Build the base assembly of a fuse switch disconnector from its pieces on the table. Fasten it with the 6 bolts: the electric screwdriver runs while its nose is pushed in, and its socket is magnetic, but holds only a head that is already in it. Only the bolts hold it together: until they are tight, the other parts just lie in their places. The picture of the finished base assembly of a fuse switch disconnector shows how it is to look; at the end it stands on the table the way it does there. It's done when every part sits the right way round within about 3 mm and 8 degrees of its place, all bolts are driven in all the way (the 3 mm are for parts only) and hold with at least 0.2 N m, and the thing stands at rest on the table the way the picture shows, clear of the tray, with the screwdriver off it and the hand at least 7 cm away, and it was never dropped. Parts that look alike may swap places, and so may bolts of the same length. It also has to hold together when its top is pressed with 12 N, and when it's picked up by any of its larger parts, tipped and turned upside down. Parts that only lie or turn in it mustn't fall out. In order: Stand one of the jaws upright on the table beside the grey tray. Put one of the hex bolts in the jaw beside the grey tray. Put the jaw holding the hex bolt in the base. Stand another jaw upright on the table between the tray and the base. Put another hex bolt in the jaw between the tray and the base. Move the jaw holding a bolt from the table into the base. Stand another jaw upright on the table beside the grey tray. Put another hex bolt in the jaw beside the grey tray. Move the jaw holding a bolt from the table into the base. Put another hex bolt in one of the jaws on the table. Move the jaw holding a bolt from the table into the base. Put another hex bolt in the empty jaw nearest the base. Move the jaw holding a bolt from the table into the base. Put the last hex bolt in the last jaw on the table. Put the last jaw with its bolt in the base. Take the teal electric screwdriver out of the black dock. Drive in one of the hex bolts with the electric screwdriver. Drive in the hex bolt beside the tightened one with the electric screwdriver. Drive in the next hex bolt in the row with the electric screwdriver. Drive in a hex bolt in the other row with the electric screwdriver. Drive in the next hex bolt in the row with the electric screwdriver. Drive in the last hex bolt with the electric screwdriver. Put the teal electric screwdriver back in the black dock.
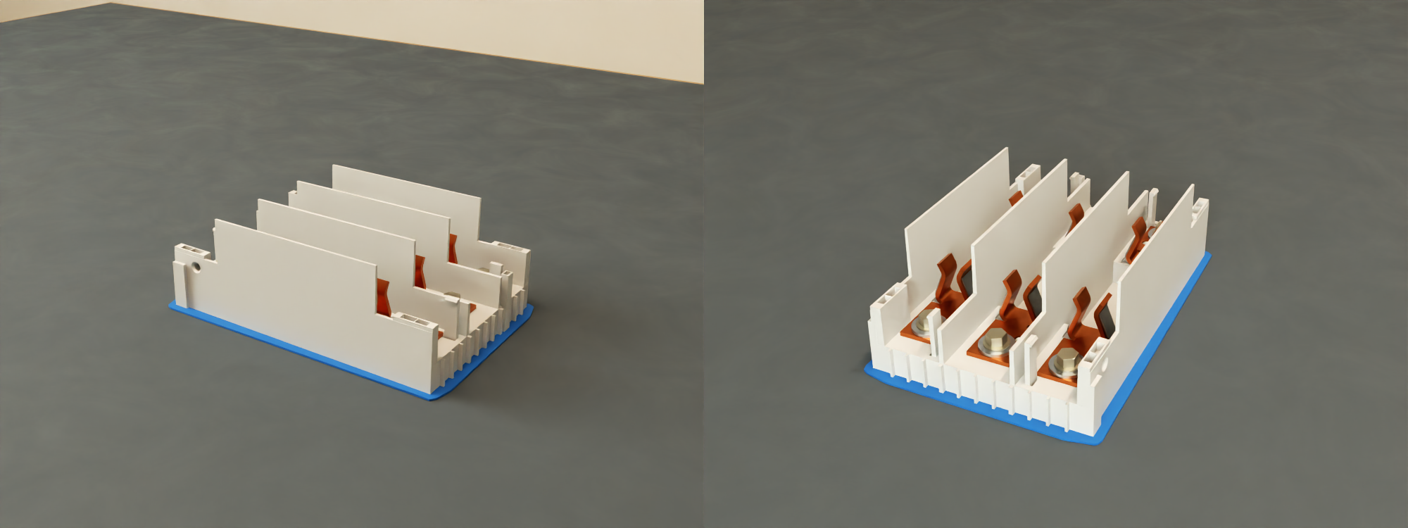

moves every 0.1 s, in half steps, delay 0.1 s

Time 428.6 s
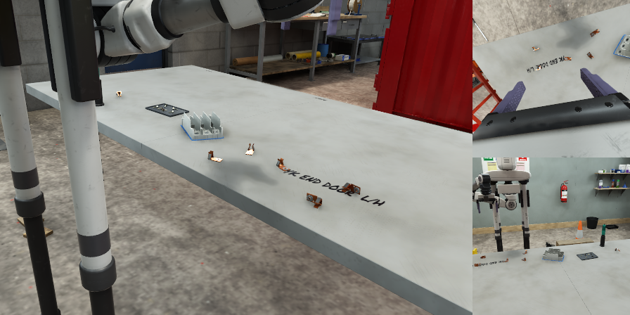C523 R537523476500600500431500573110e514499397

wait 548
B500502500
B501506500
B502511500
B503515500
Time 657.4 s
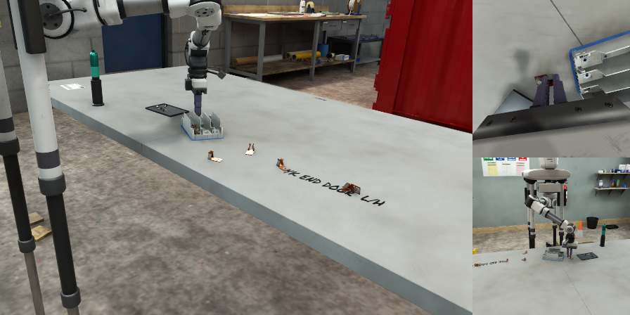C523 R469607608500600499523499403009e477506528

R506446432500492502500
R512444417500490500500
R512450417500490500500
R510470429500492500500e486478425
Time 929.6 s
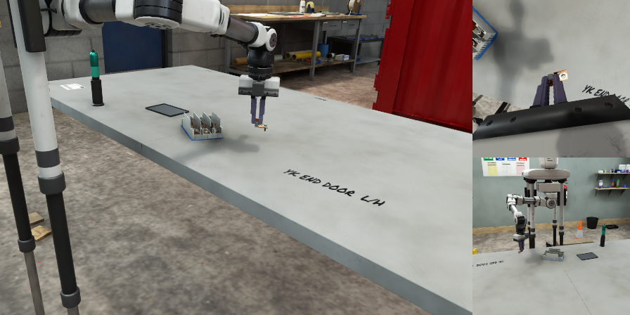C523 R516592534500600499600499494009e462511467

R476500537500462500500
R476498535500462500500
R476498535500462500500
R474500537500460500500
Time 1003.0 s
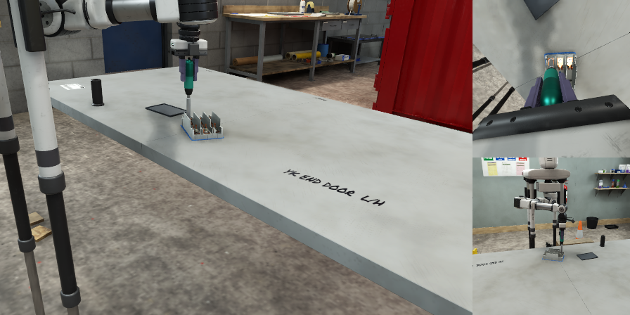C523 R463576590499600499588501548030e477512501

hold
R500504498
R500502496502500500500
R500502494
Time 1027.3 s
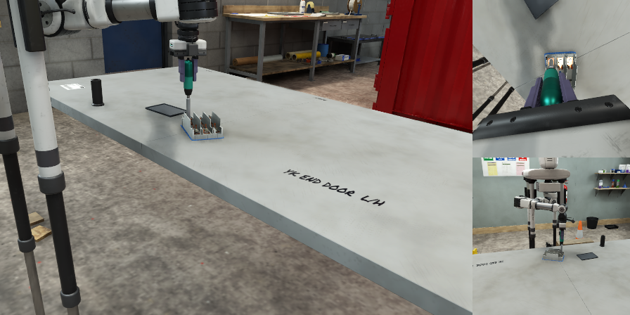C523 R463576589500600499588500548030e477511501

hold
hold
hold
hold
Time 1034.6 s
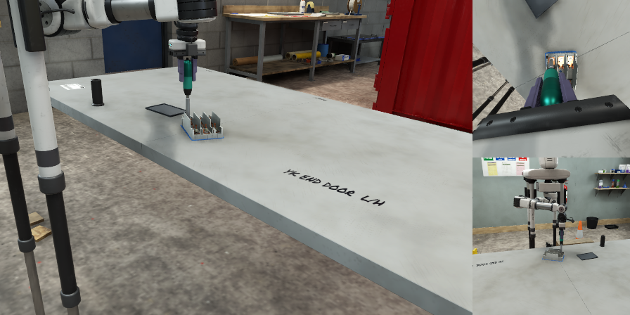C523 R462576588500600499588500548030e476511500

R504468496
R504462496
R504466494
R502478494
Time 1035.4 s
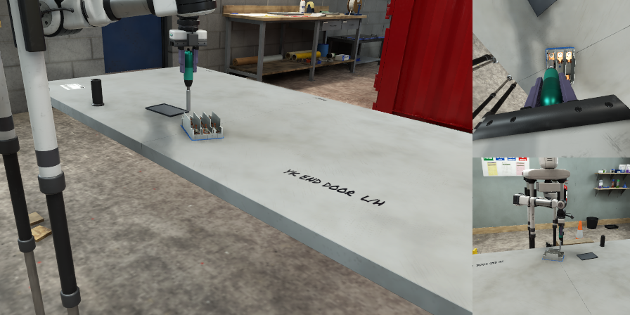C523 R463568587500600499588501548030e475507498

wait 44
R500502502
R498506506
R497514512
R495518514
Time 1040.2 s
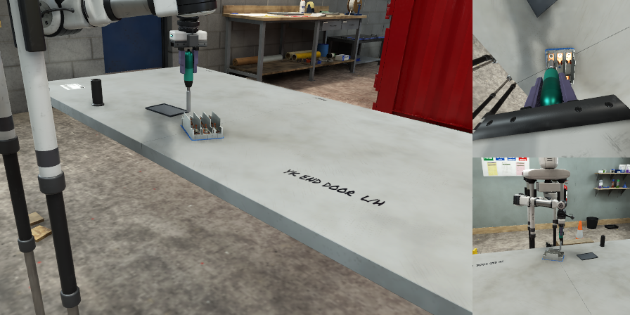C523 R463570588500600499588500548030e476508499

R497522510
R496522506
R498518504
R500512502
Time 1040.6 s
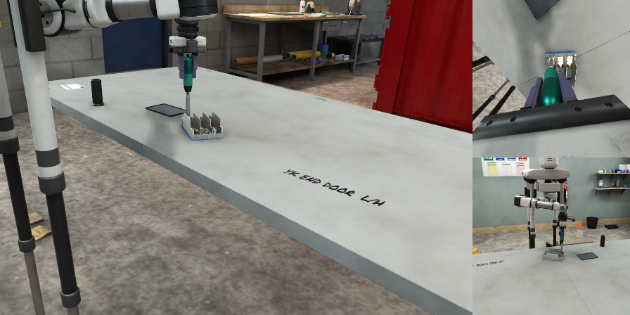C523 R462574590500600499588501548030e477510501

hold
hold
R500498498
hold
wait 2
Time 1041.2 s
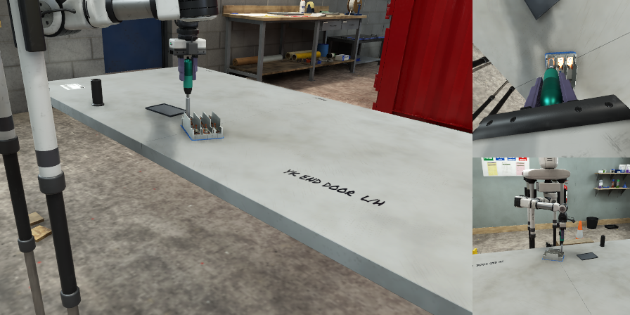C523 R462575590500600499588500548030e477510501

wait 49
R500500500e502510498
R500504500
R500508500
R502510500
R502508500
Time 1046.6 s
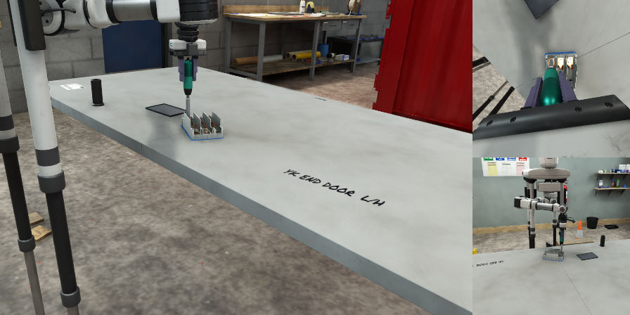C523 R462577589500600498588501548030e477512501

R500508500
R500510500502500500500
hold
R502508500
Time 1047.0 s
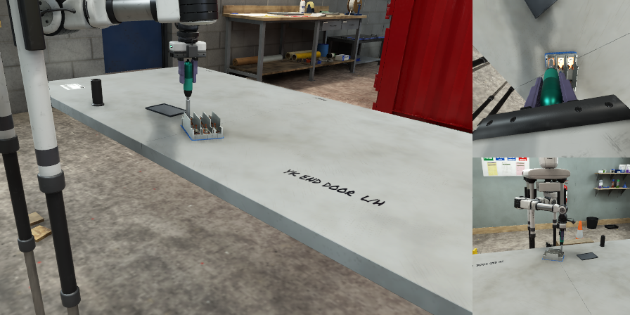C523 R462577589500600498588501548030e477513501

R500510500
hold
hold
R500508500
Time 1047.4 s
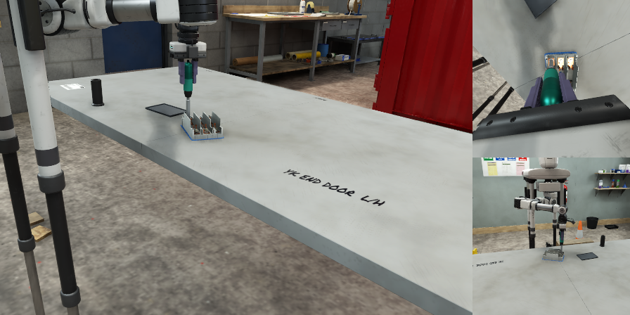C523 R462578589500600499588501548030e477513501

R500510500
hold
hold
hold
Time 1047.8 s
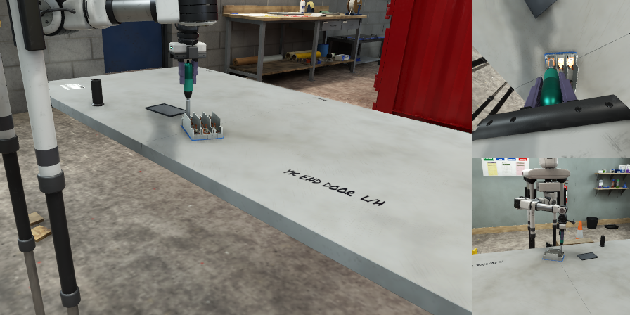C523 R462578589500600499588501548030e477513501

R500510500
hold
hold
hold
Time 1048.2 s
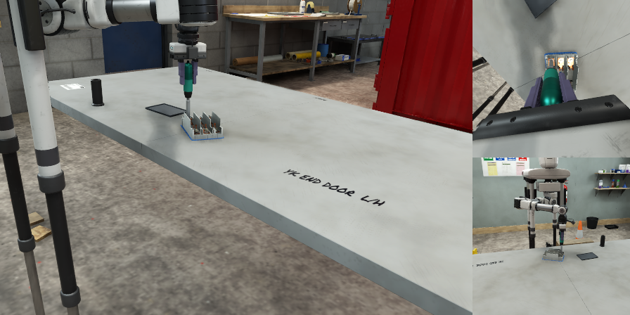C523 R462578589500600499588501548030e477513501

hold
hold
R500508502
R500510502
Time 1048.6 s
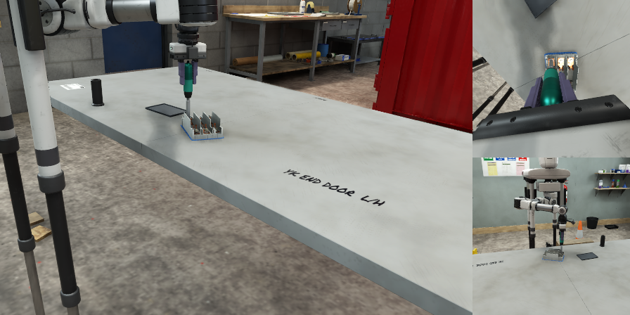C523 R462578589500600499588501548030e477513501

hold
R500510502
hold
R500508500
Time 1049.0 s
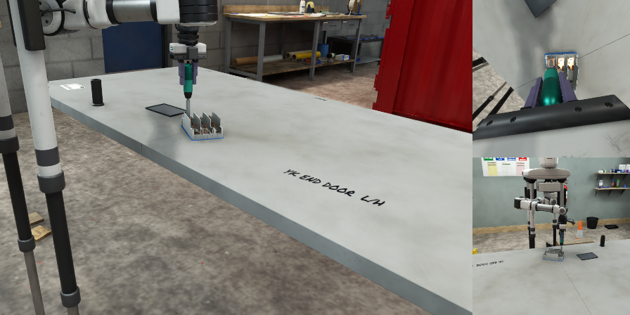C523 R462579589500600498588501548030e477513502

hold
hold
R500510500
hold
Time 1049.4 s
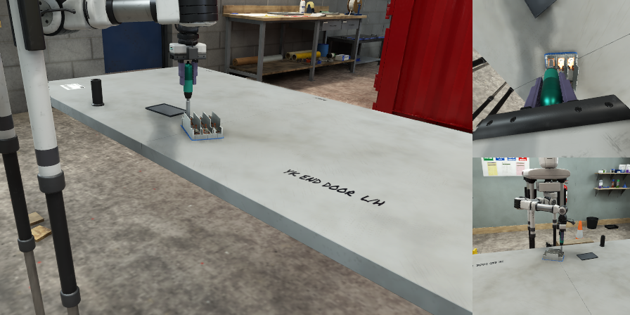C523 R462579589500600499588501548030e477513501

R500510500
hold
hold
hold
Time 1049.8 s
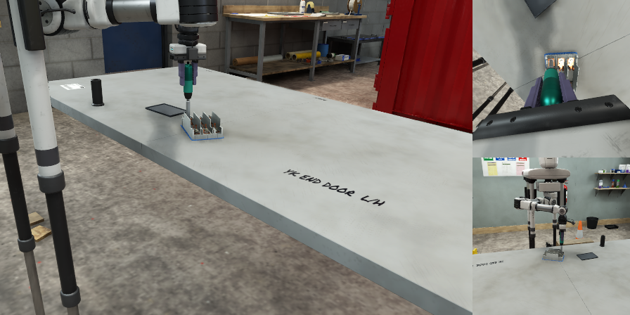C523 R462579589500600499588501548030e477514501

hold
hold
hold
hold
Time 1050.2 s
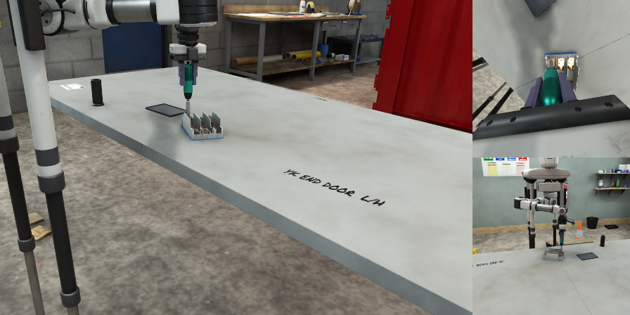C523 R462579589500600499588501548030e477514501

hold
hold
hold
hold
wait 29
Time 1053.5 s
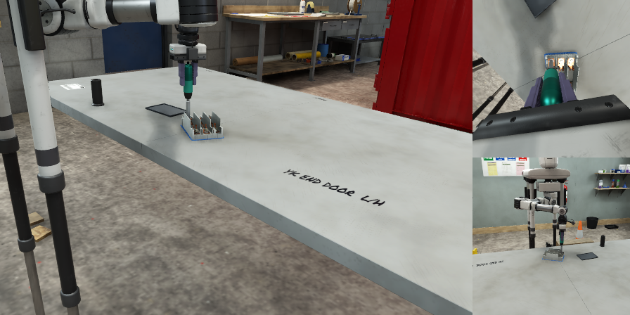C523 R462579589500600499588501548030e477514501

hold
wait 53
R500504500
R500498500
R498490502
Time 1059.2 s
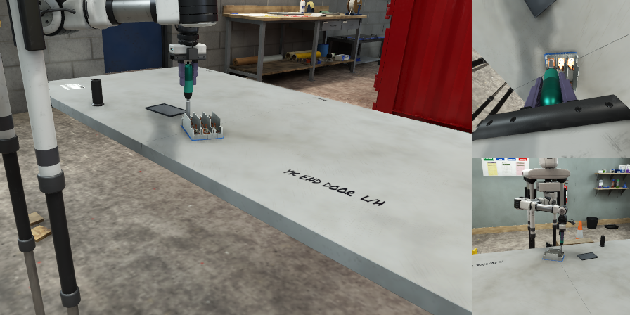C523 R462579589500600499588501548030e477513501

R498478502
R500458504
R508440504
R520434501
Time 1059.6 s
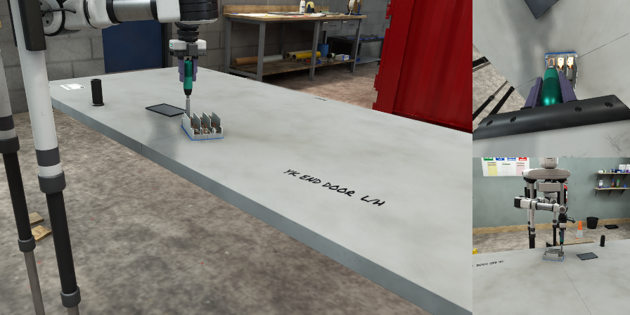C523 R462573590500600499588501548030e477510501

R532446500502500500500
R540472502
R536500502
R524518503
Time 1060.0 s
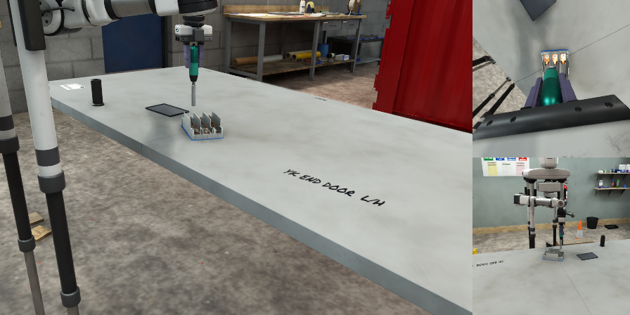C523 R469564590500600500588500548030e476507500

R512518501
R504510502
hold
hold
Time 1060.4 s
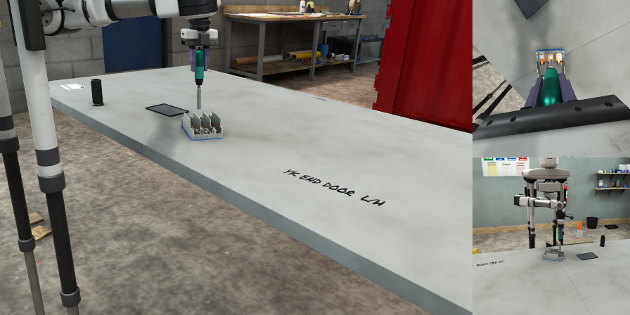C523 R472568590500600500588500548030e476508500

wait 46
R496502502
R492506502
R490506505
R492506504
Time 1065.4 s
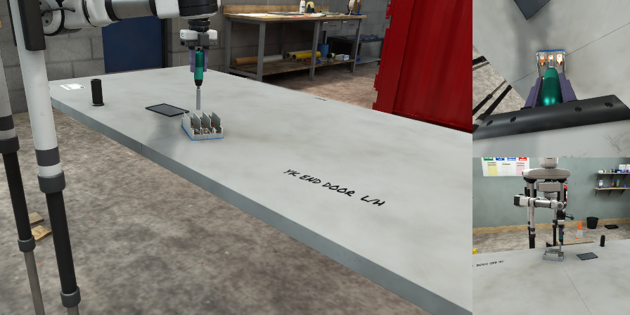C523 R471569591500600500588500548030e476509501

R496508504
R500512500
R500514498
R500512498
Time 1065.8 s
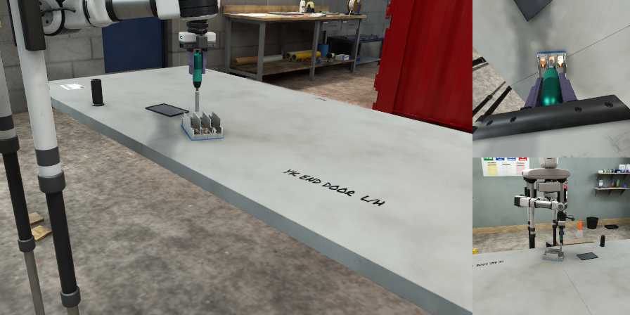C523 R470571591500600500588500548030e477510501

R500512500
R500510500
R498510500
R498508500
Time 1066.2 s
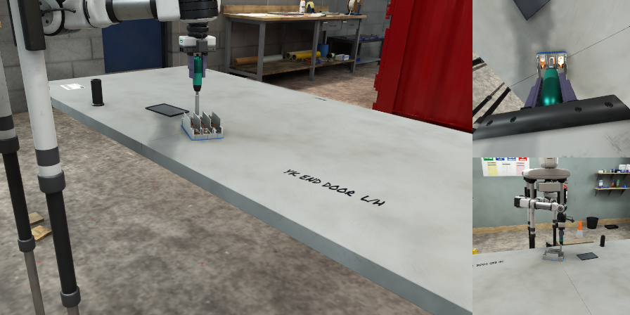C523 R470573591500600500588500548030e477511501

R500510500
R500512500
R500512500
R498510498
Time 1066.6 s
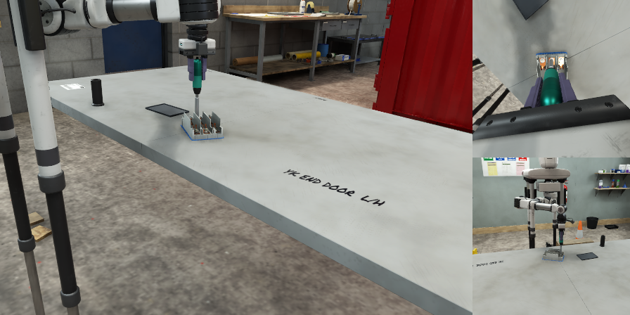C523 R470576591500600500588500548030e477512501

R498512498
R500514500
R500516500
R500516498
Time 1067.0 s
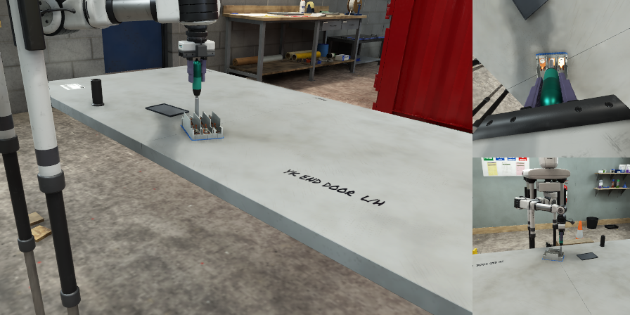C523 R470577591500600501588499548030e477513501

R498518496
hold
R500518500
hold
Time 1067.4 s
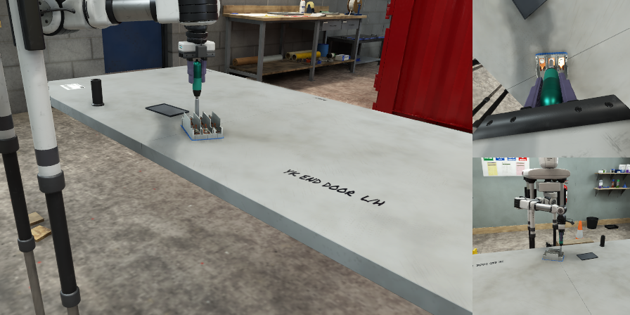C523 R470578591501600500588499548030e477513501

hold
R498510498
hold
R498510498
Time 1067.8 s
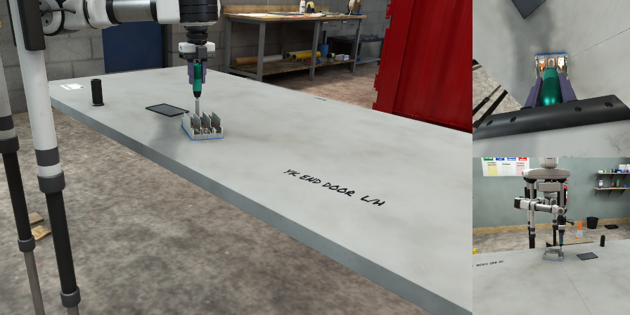C523 R470578591501600500588499548030e477513501

R498510498
R498512498
hold
R498512498
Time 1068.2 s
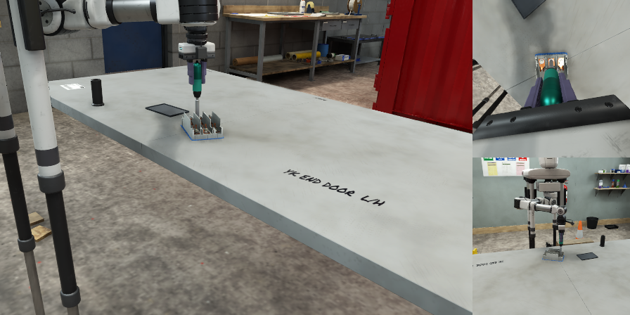C523 R470578591501600501588499548030e477513501

hold
hold
hold
hold
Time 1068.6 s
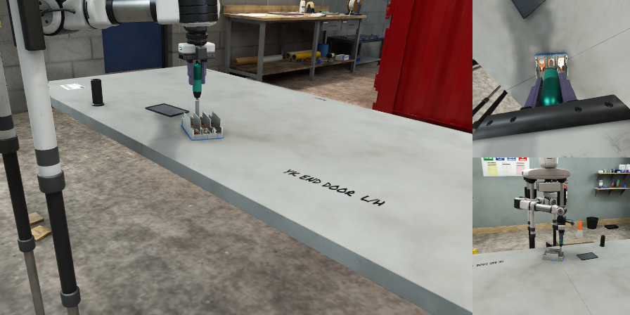C523 R470579591501600501588498548030e477513501

R498512500
hold
R498512498
R498512498
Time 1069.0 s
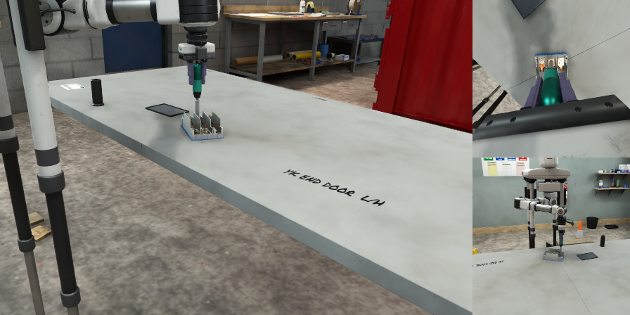C523 R470579591501600500588499548030e477513501

hold
hold
R498512500
hold
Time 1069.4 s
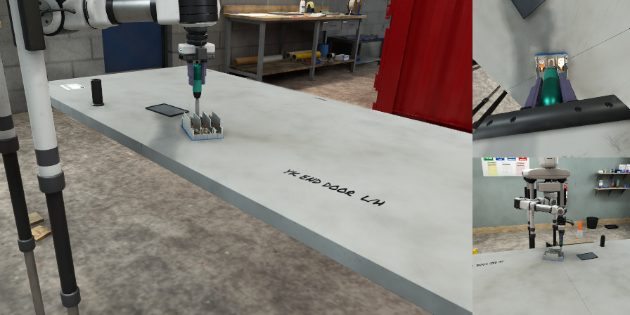C523 R470579591501600501588499548030e477514501

R498512500
hold
hold
R498512498
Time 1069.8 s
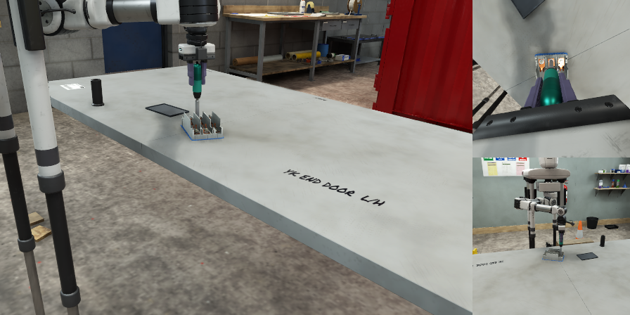C523 R470579591501600500588499548030e477514502

hold
hold
hold
hold
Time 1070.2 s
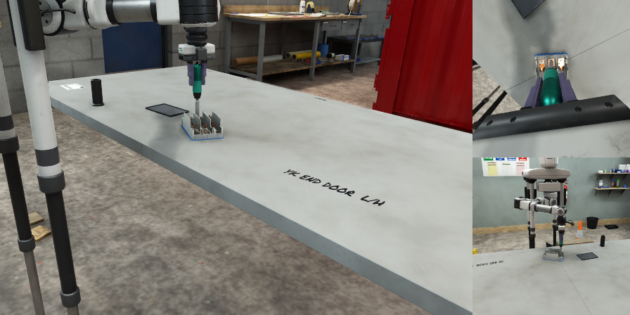C523 R470579591501600500587499548030e477514501

hold
hold
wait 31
R498508500
R498502500
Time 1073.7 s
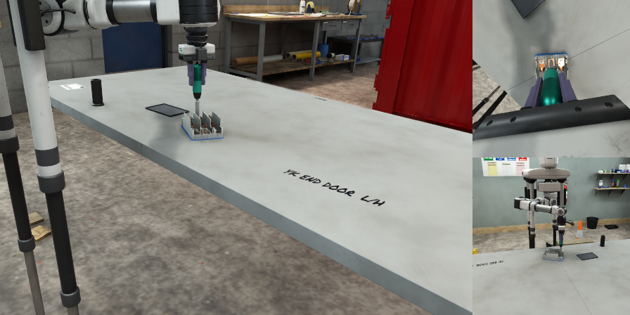C523 R470579591501600500588499548030e477514501

R498494500
R498484500
R500470498
R500448498
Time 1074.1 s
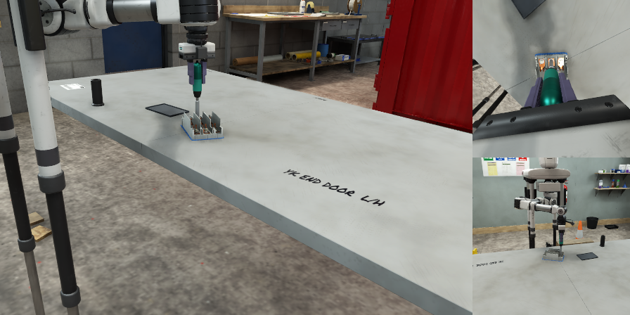C523 R470577591501600500588499548030e477512501

R506428500500502502500
R512420503
R522430505498500502500
R528454507
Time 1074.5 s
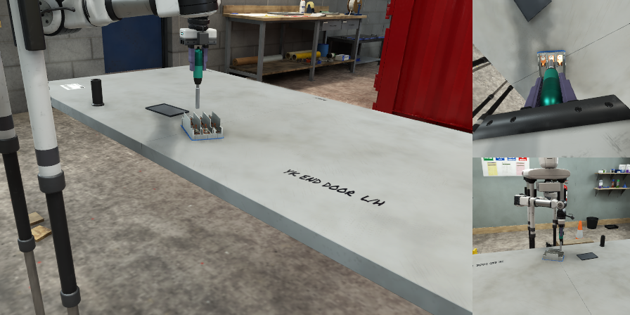C523 R472563592499600500588501547030e476505502

R532496506
R532534504
R522546501
R512534499
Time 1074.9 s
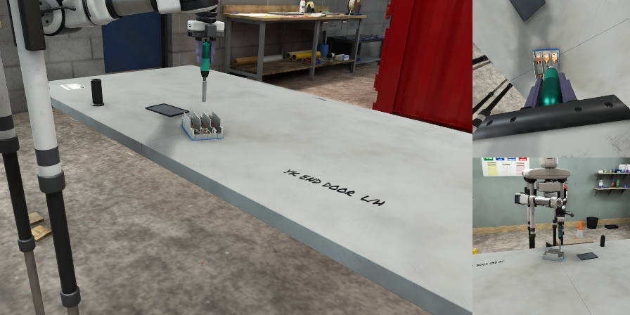C523 R478564593499600499588502548030e477507503

R504518500
hold
hold
hold
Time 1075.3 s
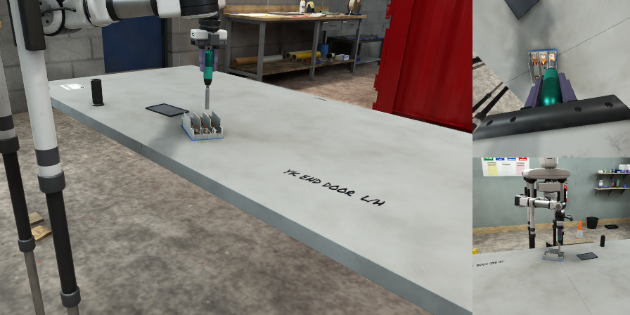C523 R479568593499600499588501548030e477509503

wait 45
R498502504
R496504508
R497506510
R496506506
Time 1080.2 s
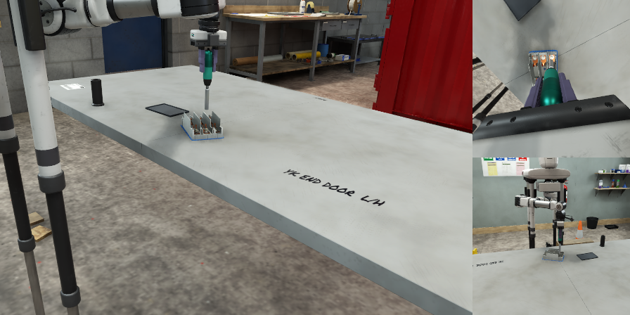C523 R478569594499600499588501548030e477509504

R498508502
R498510500
R500510502
R500512502
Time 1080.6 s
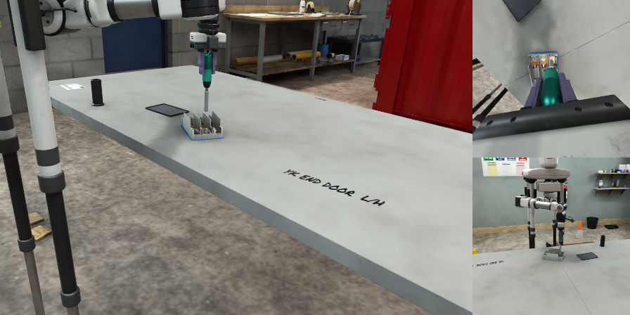C523 R478571594499600499588501548030e477510504

R500512500e502516500
R500512498
R500510498
R500510500
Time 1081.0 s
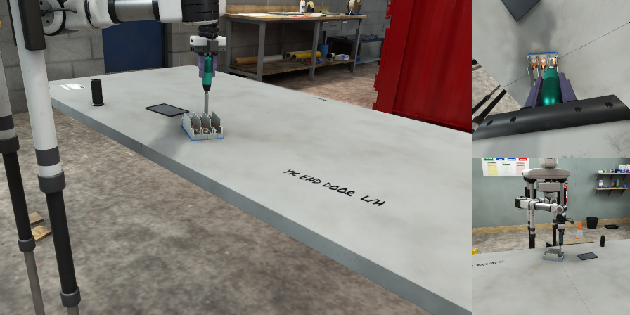C523 R478574594499600499588501548030e478513504

R498510500
R498510500
R500510498
R500510498
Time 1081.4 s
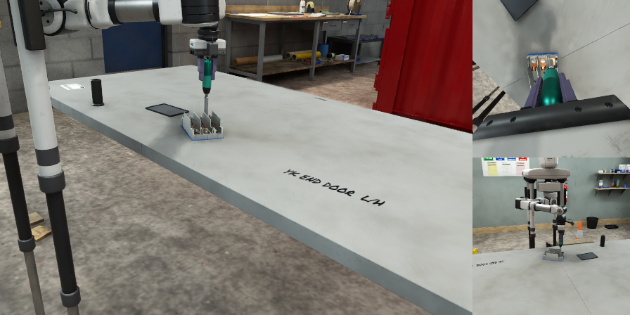C523 R478576594499600499588501548030e478514504

R500510500
R502514500
R502514500
R502514498
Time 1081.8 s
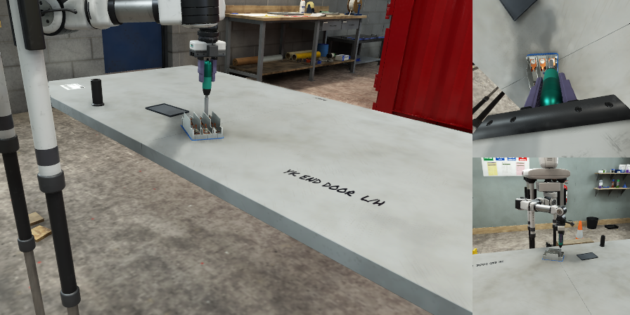C523 R478577594499600500588501548030e478514504

R500514498
R500516496
R496518496
hold
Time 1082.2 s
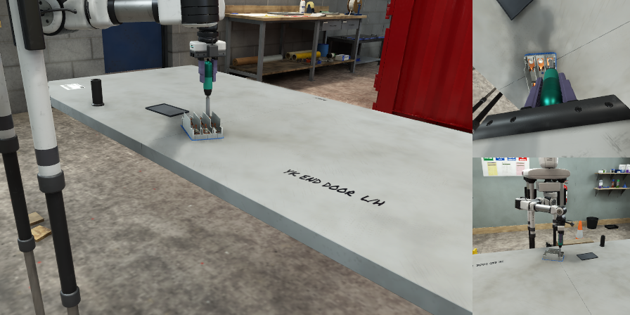C523 R478577594500600499588501548030e478514505

R500520500
hold
R498512498
R498512500
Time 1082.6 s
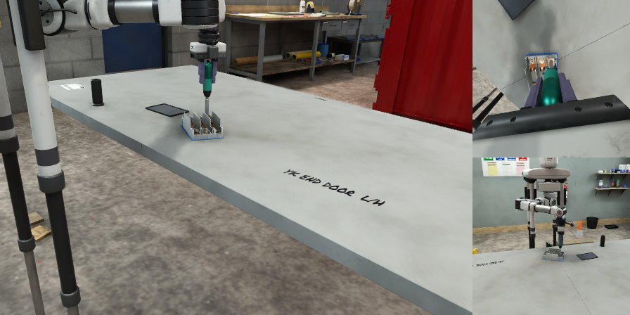C523 R478578594500600500588501548030e478515504

hold
R498514500
hold
R500514500
